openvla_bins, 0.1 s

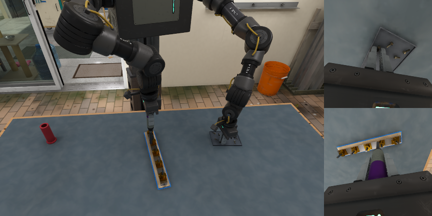R -51 50 851, -1 77 64, -25 -62 74, 31. L 307 166 1000, -1 77 64, -24 -62 74, 9. Camera 777, 1 -77 -64

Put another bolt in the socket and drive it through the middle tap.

130 128 128 128 128 128 1 128 128 128 128 128 128 22
